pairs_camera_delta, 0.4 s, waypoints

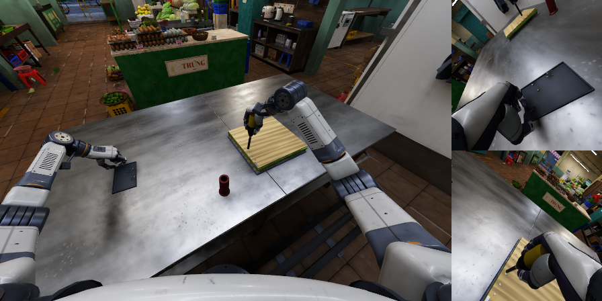R 108 -91 634, -6 68 73, -52 -65 55, 27, tips 15 24 124, 23 65 125, 6 67 125, -10 43 56, -22 42 51. L -512 78 718, 1 66 75, -90 34 -29, 3, tips 17 -34 106, 18 -60 108, 6 -43 74, -10 -41 66, -22 -39 59. Base. Head 0 48. Camera 599, 0 -67 -74

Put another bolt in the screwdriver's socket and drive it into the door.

R: position x=+0 y=-1 z=-1 grip=-15 thumb thumb_x=+2 thumb_y=+29 thumb_z=-10 index index_x=-1 index_y=-13 index_z=-4 middle middle_x=-1 middle_y=-14 middle_z=-6 ring ring_x=+0 ring_y=+0 ring_z=+0 little little_x=+1 little_y=-1 little_z=+1 | L: position x=+1 y=+4 z=+4 rotation rx=+0.0 ry=+0.2 rz=+0.1 grip=-1 thumb thumb_x=+0 thumb_y=+0 thumb_z=+1 index index_x=+0 index_y=+0 index_z=+0 middle middle_x=+0 middle_y=+0 middle_z=-1 ring ring_x=+0 ring_y=+0 ring_z=+0 little little_x=+0 little_y=+0 little_z=+0 | base forward=+0 left=+0 turn_left=+0.0
